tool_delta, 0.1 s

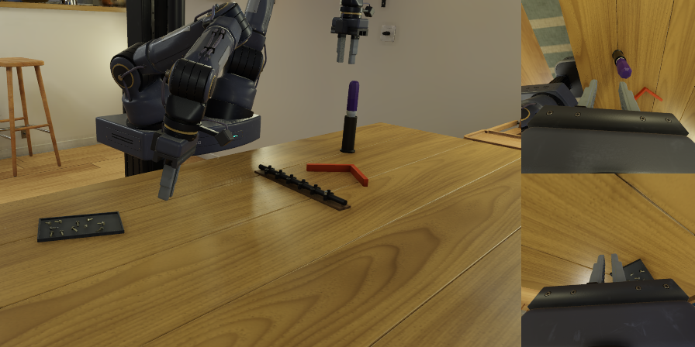R -167 335 920, -22 97 4, -18 0 -98, 11. L 267 115 1566, -1 100 0, 59 1 -81, 38. Base. Camera 397, 1 30 95, 100 -5 0

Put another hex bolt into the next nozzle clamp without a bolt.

R471521510503486510500 L500500500500500500500 B500500500
